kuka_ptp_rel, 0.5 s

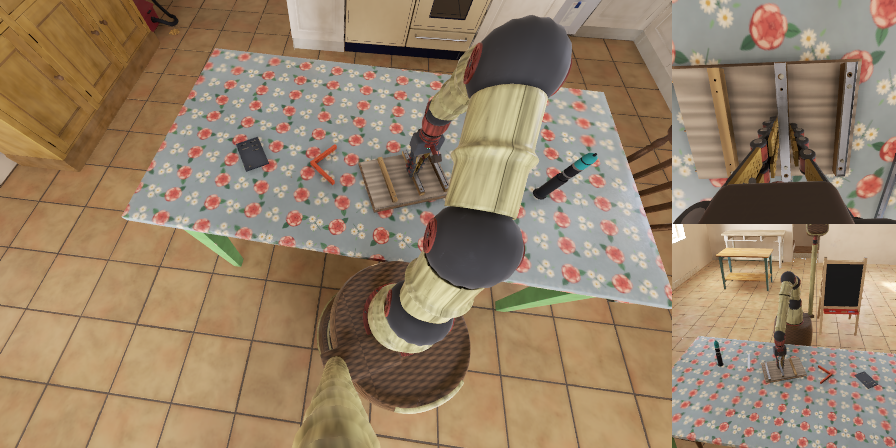R joints 32 17 36 91 0 36 -27, 494 -292 812, 1 -1 -100, -9 -100 1, 16. Torso joints 155. Base. Camera 33 169 1623, 38 -13 -91, -31 -95 0

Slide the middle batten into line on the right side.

GRIP(6.8)
